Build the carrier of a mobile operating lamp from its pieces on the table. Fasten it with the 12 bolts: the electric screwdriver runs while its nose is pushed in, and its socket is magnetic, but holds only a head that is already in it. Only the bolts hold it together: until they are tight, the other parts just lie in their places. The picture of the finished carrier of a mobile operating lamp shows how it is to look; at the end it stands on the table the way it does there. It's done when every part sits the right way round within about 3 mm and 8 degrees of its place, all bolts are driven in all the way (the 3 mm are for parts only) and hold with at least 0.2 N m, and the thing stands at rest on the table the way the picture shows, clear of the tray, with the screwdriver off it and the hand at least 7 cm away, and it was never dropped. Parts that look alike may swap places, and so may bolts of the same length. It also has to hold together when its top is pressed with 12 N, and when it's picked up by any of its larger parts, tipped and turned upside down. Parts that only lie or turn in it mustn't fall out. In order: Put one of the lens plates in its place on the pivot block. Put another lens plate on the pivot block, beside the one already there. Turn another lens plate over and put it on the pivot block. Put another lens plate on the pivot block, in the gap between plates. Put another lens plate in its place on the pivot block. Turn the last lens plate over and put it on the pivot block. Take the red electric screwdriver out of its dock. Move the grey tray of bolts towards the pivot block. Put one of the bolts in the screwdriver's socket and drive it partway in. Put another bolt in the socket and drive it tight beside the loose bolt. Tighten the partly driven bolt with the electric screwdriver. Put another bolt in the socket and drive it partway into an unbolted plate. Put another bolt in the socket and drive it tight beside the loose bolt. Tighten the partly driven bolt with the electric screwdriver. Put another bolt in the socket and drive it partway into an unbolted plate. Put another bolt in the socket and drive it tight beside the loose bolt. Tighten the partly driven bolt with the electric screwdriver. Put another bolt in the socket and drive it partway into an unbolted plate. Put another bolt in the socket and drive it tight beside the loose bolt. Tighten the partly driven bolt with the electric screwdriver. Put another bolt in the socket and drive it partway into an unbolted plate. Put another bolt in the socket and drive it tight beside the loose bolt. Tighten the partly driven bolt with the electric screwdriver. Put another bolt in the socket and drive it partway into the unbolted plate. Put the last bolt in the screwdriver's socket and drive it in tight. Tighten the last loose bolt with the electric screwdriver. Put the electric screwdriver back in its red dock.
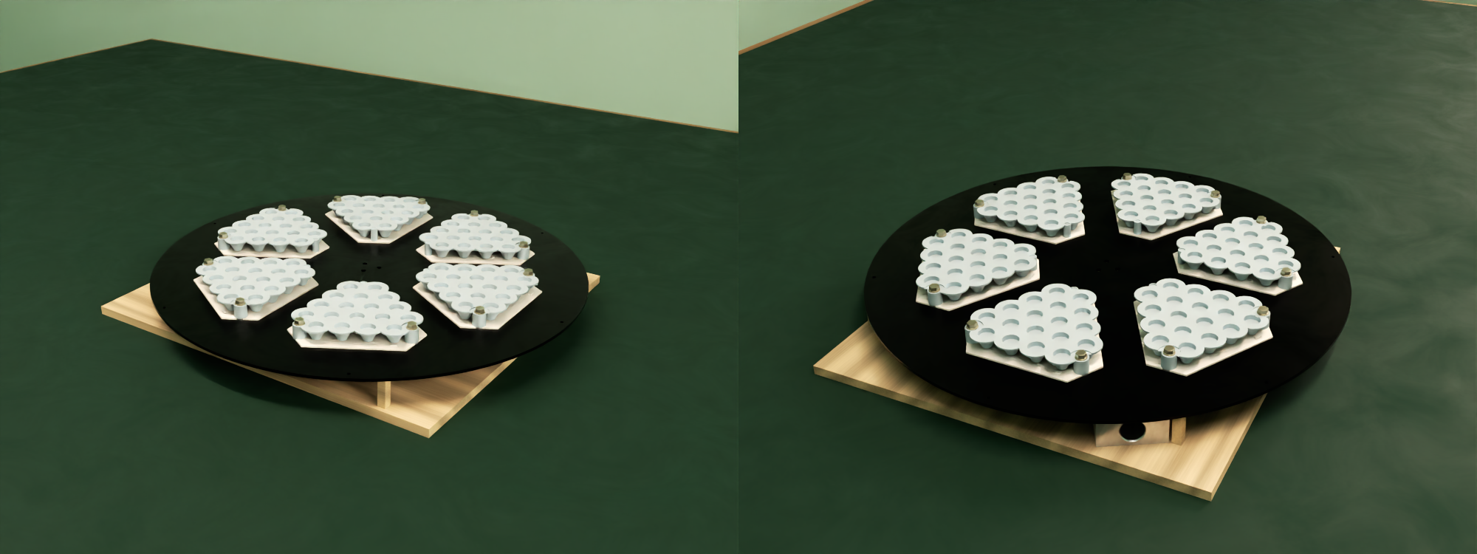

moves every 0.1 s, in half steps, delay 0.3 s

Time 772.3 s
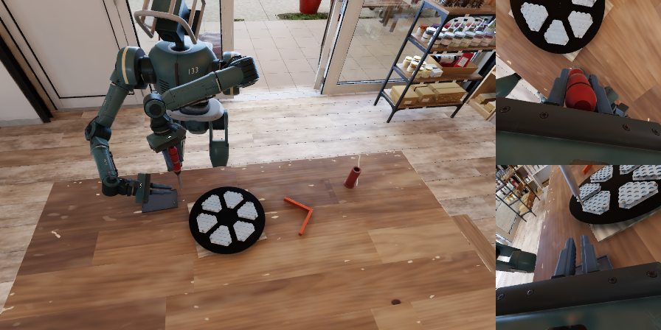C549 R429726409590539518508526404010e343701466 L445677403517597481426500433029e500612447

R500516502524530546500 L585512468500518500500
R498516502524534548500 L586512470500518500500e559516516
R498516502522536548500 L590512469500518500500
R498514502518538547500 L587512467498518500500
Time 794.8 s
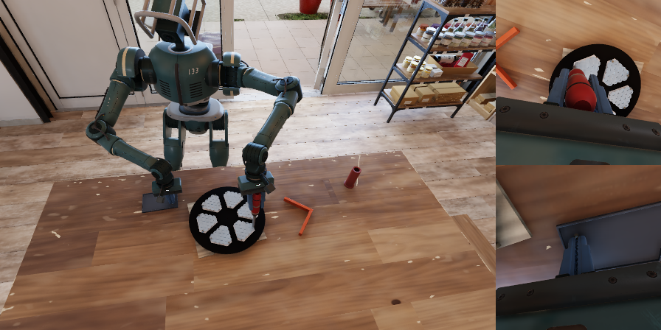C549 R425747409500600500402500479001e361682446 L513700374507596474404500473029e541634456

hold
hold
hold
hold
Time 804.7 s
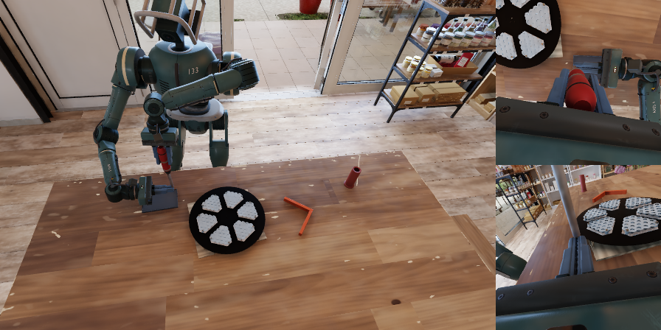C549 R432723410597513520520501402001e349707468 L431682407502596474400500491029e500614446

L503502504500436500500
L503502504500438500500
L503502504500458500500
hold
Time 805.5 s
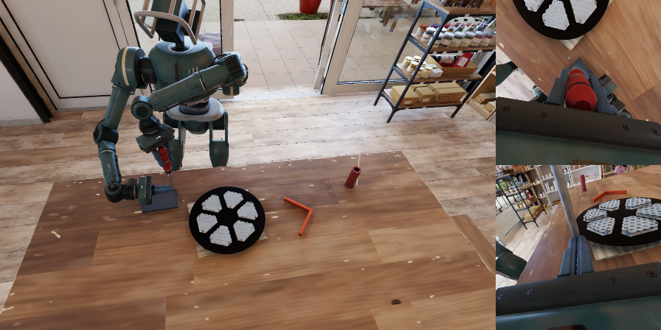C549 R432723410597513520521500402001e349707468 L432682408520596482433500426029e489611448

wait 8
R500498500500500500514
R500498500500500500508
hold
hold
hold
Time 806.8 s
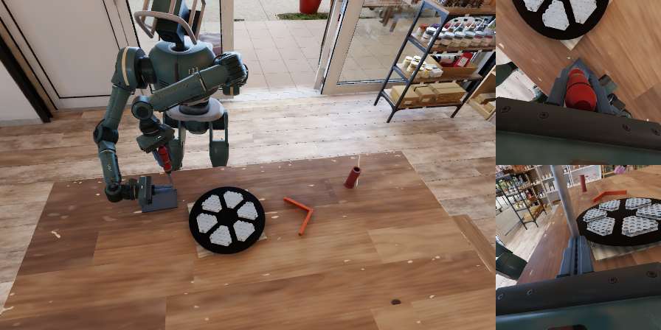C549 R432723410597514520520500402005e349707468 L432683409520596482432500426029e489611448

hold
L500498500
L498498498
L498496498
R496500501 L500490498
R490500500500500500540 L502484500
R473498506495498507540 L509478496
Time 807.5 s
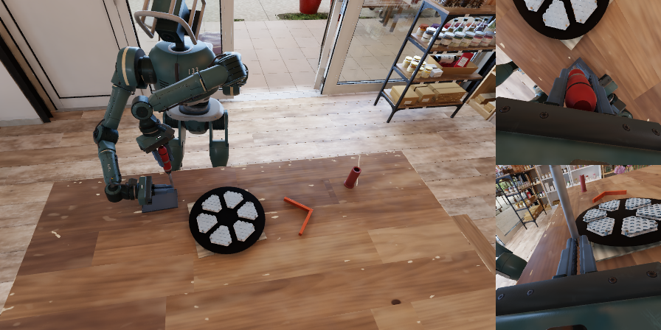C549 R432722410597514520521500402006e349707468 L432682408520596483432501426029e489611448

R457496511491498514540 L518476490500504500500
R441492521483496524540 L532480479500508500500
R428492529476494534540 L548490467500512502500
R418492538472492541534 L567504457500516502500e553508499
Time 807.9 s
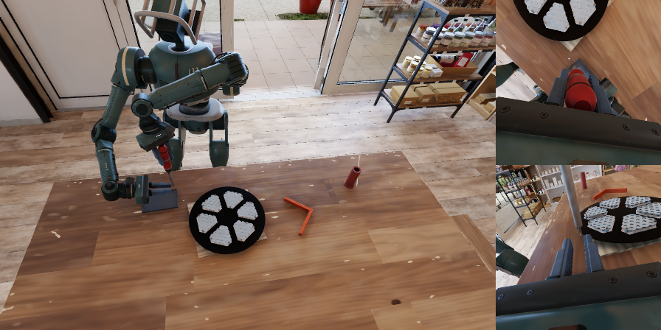C549 R428722411596517521521499402022e347706468 L434679408520596482432500427029e490611448

R411494543471490545500 L582516450500520500500
R407492544471488545500 L583518446500522500500
R407490544471486547500 L580516444500520500500
R405488542473484547500 L577514449500520500500
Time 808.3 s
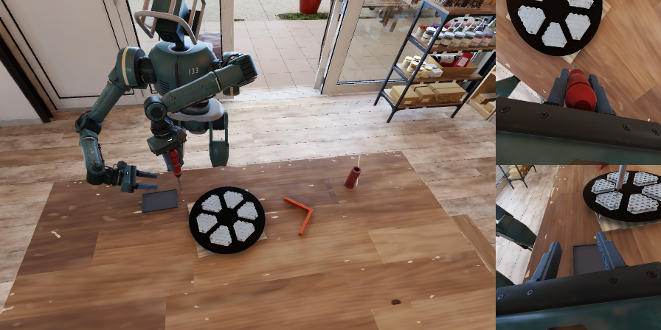C549 R411720418587546519528488405058e331699473 L446679399517597480425500434029e499611448

R402486539473482547500 L576510453500520500500
R400486541475482548500 L578508455500520500500e544516507
R399484544478480550500 L582506454500520500500
R397482544482478549500 L584506452500520498500
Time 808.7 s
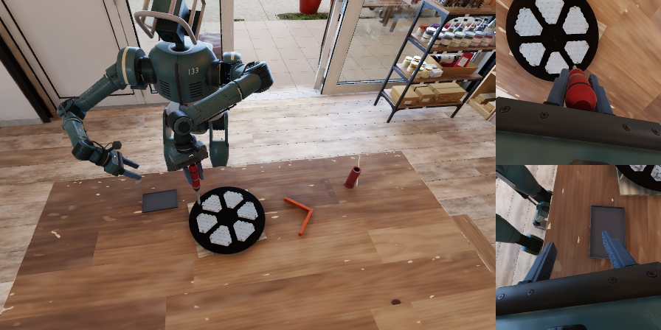C549 R391718428563576514543480412070e316686482 L463682388513597478415500447029e511617447

R398480540484478548500 L583510446498520498500
R409484535485480546500 L584510444498520500500
R423486532488482539500 L585512446500520500500
R444490524494488528500 L572518454500518498500
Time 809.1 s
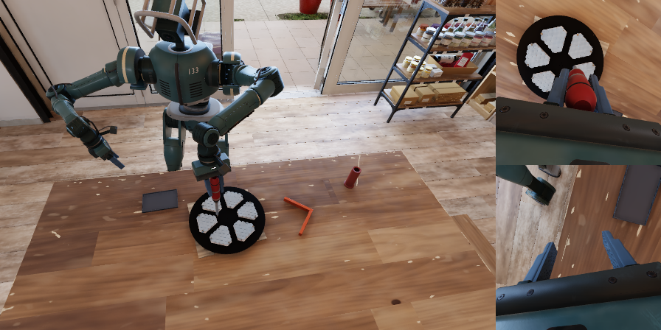C549 R369715438529595506562486423070e306673491 L481684376510597476408500461029e521621448

R464494516496492519500 L556526464498516498500
R483498508 L534528475498510500500
L516528488498506500500
L503522495
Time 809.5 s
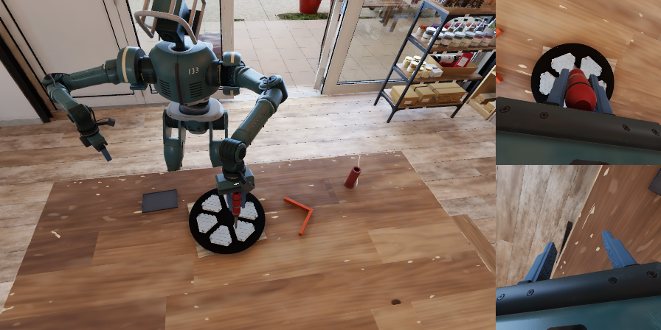C549 R355712444505600501572497430070e302665499 L496688366507597475404500473029e525629447

L500516500
L498508500
hold
hold
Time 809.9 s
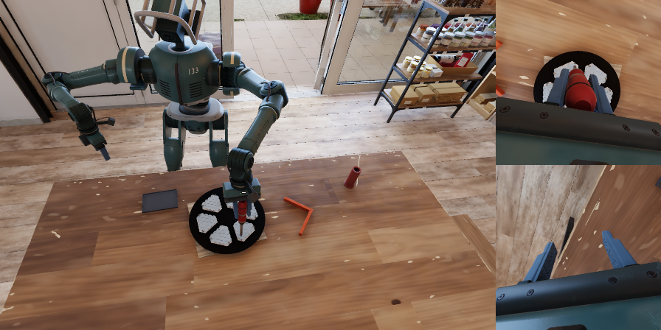C549 R353712445501600500573500432070e302664500 L501694362505596474402500479029e526633447

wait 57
L500498500
L500500498
L500502498
L500500498
L500500500
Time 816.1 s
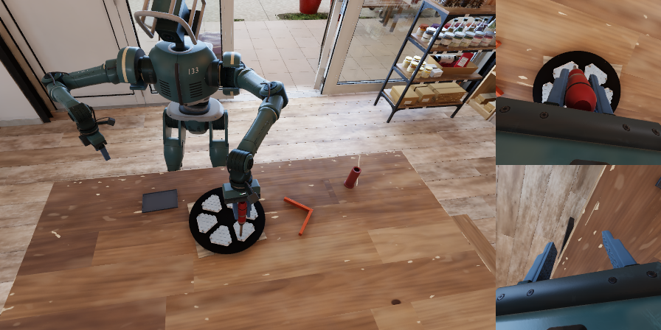C549 R353712445501600500573500432070e302664500 L501695362505596474402500478029e526634446

L500500500
L500502500
hold
L500500500
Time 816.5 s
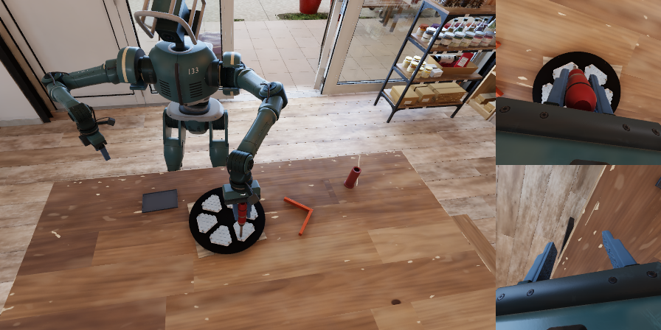C549 R353712445501600500573500432070e302664500 L501696362505596474402500478029e526634446

L500500500
L500502500
hold
hold
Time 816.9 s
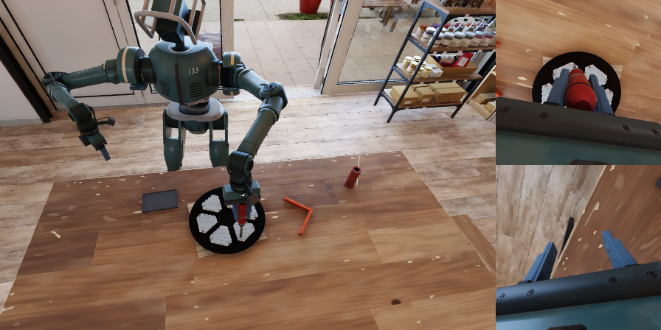C549 R353712445501600500573500432070e302664500 L501696362505596474402500478029e526634446

hold
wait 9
L502502498
L502504498
L500506498
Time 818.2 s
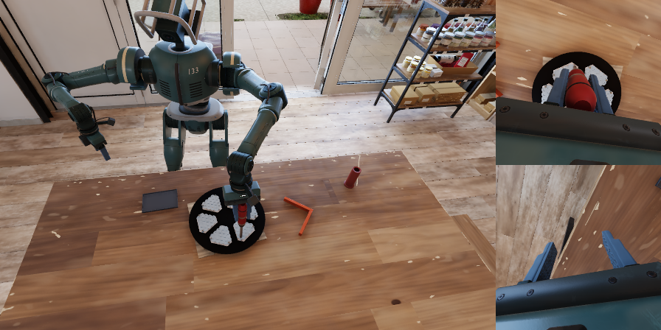C549 R353712445501600500573500432070e302664500 L501697362505596474402500478029e526635446

L498504500
L498502500
L500502500
hold
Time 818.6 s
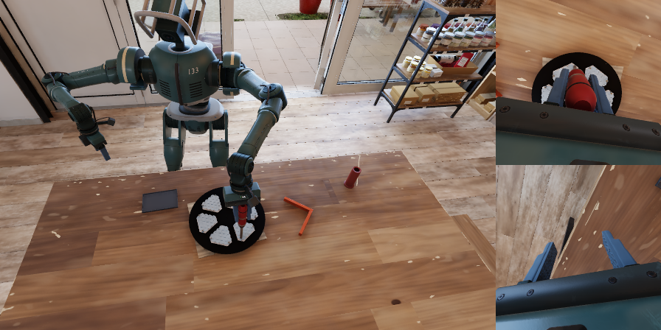C549 R353712445501600500573500432070e302664500 L501698361505596474402500478029e525635446

hold
hold
hold
hold
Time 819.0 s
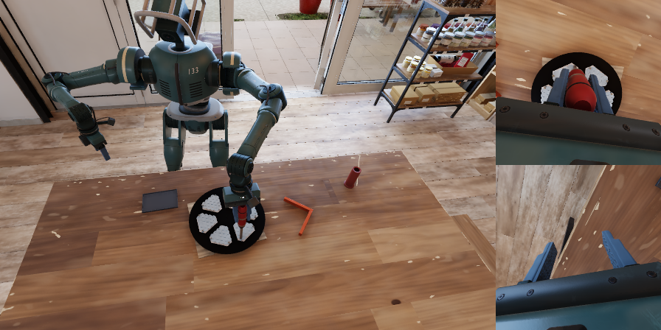C549 R353712445501600500573500432070e302664500 L501699361505596474402500478029e525636445

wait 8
L502502500
hold
L504502497
L505502497
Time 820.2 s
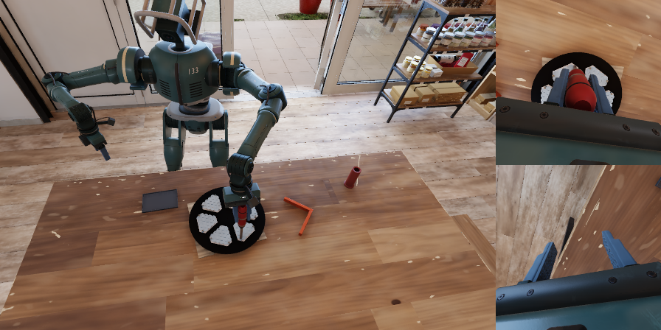C549 R353712445501600500573500432070e302664500 L501699361505596474402500478029e525636446

hold
L502500498500500498500
L500502498
L498502500
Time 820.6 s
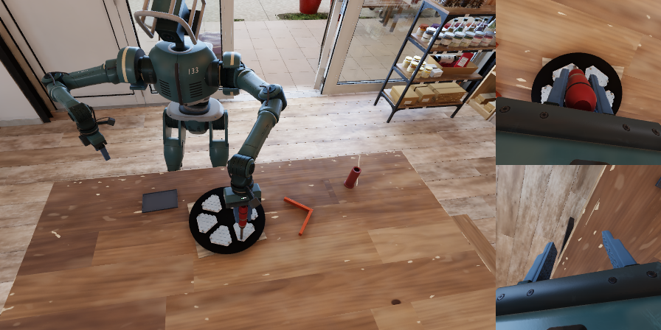C549 R353712445501600500573500432070e302664500 L502699361505596474402499478029e525636445

hold
L500502500
hold
hold
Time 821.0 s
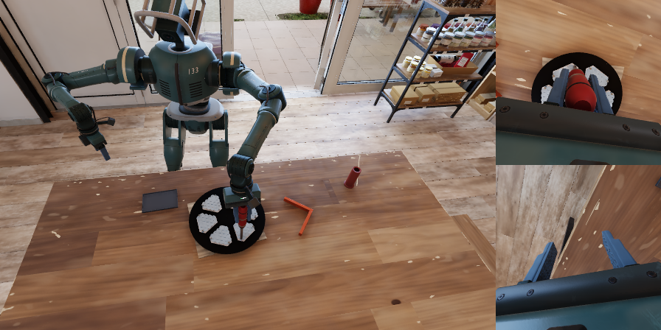C549 R353712445501600500573500432070e302664500 L501699361505596474402500478029e525636445

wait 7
L502506500
L502508502
hold
L502508500
hold
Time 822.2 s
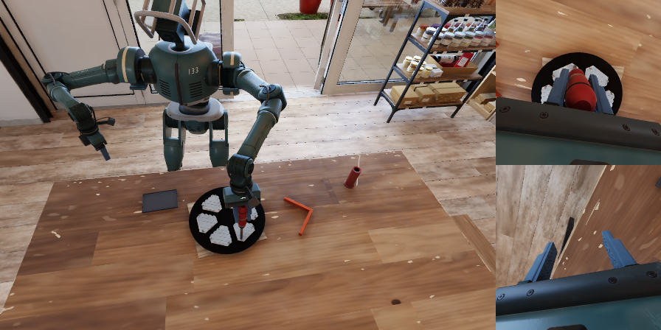C549 R353712445501600500573500432070e302664500 L501699361505596474402500478029e525636445

hold
hold
hold
L500508500
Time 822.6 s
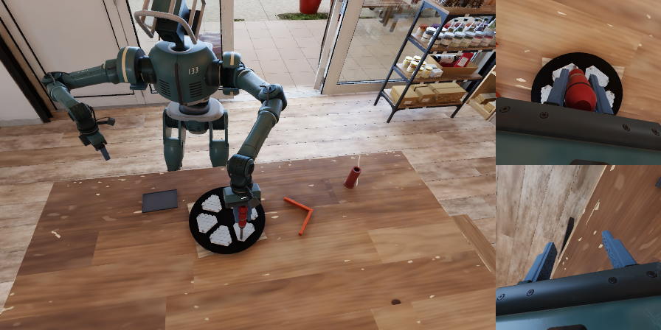C549 R353712445501600500573500432070e302664500 L501699361505596474402499478029e526636445

hold
L502508500
hold
L502508500
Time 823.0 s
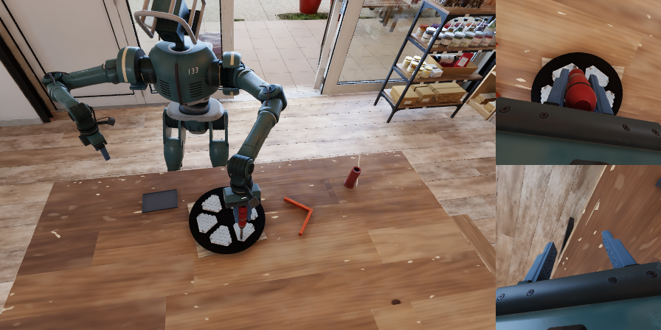C549 R353712445501600500573500432070e302664500 L501699361505596474402499478029e526636445

hold
hold
L500508502
Le496496499
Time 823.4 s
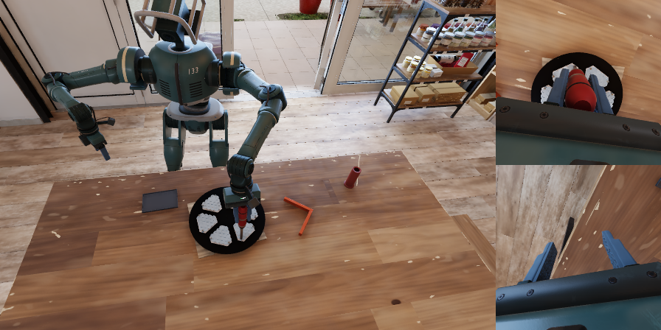C549 R353712445501600500573500432070e302664500 L501699361505596474402500478029e526636445

L502508500
hold
hold
hold
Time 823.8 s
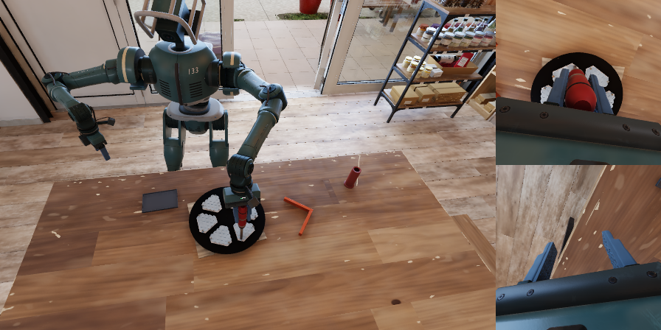C549 R353712445501600500573500432070e302664500 L501700362505596473402499478029e525636446

R500500500
hold
hold
hold
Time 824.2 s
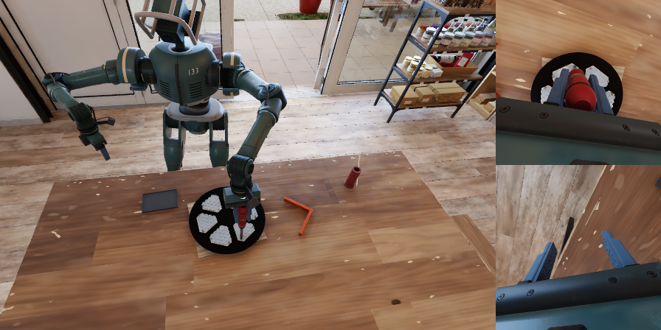C549 R353712445501600500573500432070e302664500 L501700361505596474402499478029e525636446

hold
hold
hold
hold
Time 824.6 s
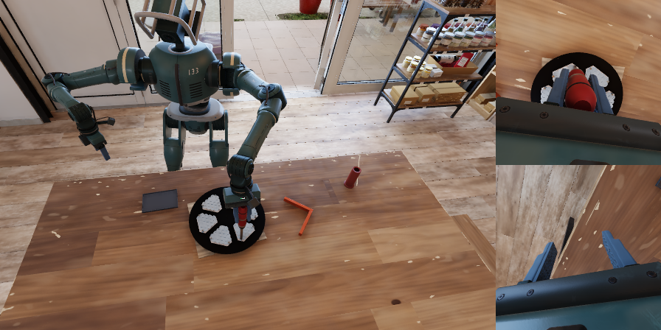C549 R353712445501600500573500432070e302664500 L501700361505596474402500478029e525636446

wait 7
L502510500
L502512500
hold
hold
hold
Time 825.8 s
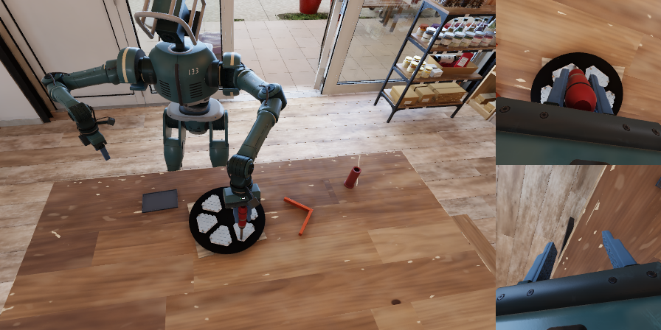C549 R353712445501600500573500432070e302664500 L501700361505596474402500478029e525636445

hold
L500510500
hold
hold
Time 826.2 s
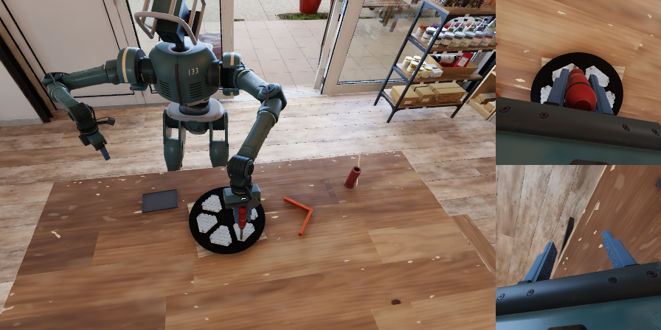C549 R353712445501600500573500432070e302664500 L501700361505596474402500478029e525636445

L502510500
hold
L502512500
L504512499
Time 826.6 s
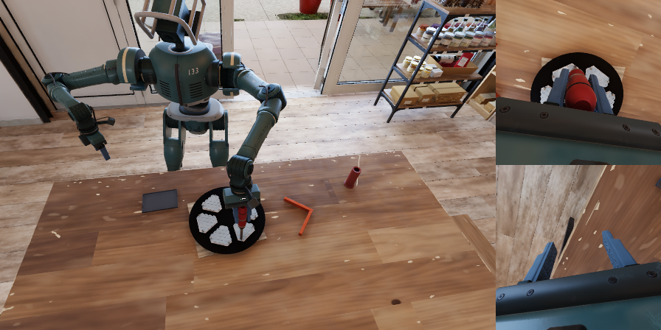C549 R353712445501600500573500432070e302664500 L501700361506596474402500478029e525636445

hold
hold
L502508500
hold
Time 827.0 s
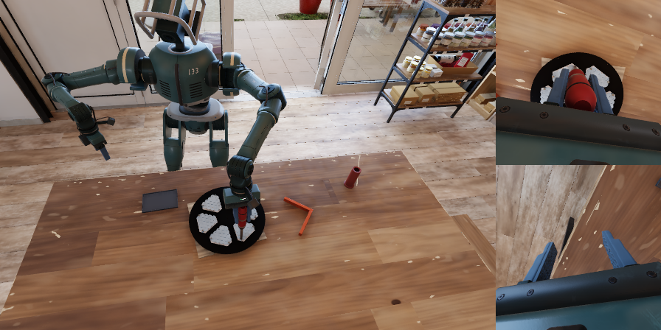C549 R353712445501600500573500432070e302664500 L501701361506596474402500478029e525636445

hold
L502510500
hold
hold
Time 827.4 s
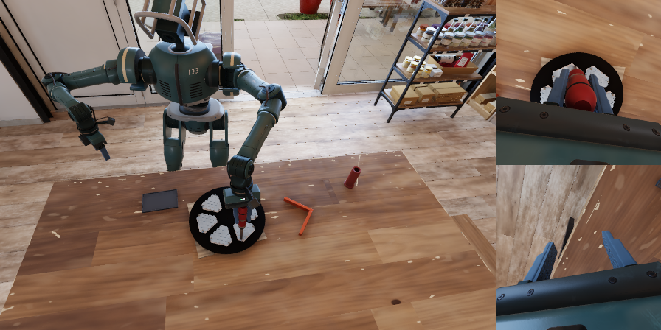C549 R353712445501600500573500432070e302664500 L501701361505596474402499478029e525636445

L502510500
hold
hold
hold
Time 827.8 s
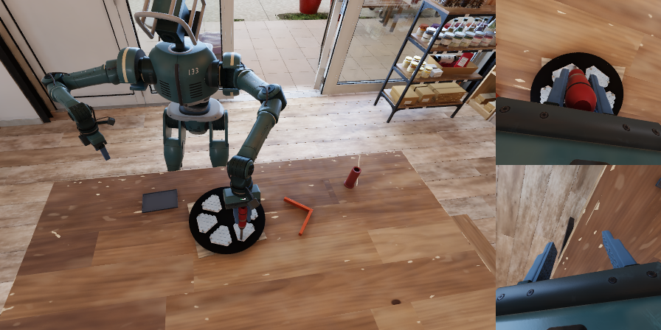C549 R353712445501600500573500432070e302664500 L501701361505596474402499478029e525636445

L500510502
hold
hold
hold
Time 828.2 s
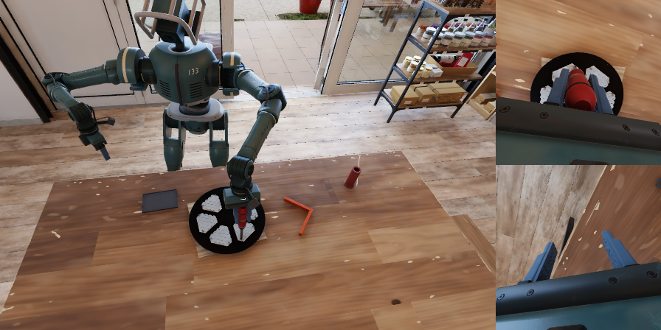C549 R353712445501600500573500432070e302664500 L501701361505596474403499478029e525636445

hold
hold
hold
hold
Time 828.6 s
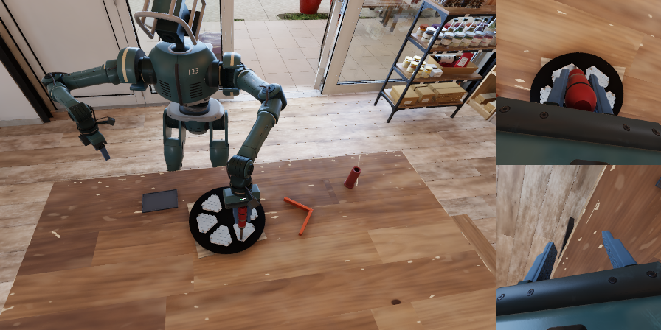C549 R353712445501600500573500432070e302664500 L501701362506596473402500478029e525636446

L502506500
L500502498
L500500498502498500500
L500500500500492500500
